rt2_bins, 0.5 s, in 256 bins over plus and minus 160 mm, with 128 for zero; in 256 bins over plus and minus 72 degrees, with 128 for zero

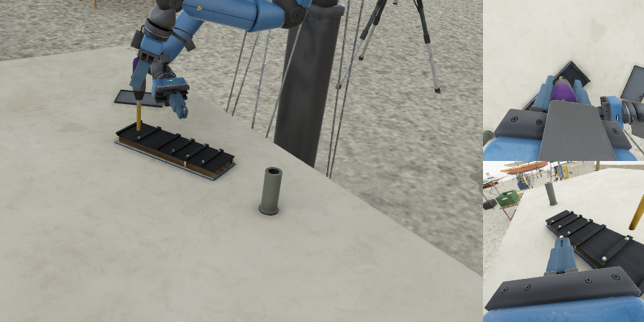R 411 65 73, 17 94 -29, 98 -17 0, 2. L 557 75 195, 29 -18 -94, -54 -84 -1, 37. Base. Camera 1221 1281 735, -57 -67 -48, -79 61 9

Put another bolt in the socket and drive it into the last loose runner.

0 128 128 128 128 128 128 255 128 128 129 128 128 128 180 128 128 128
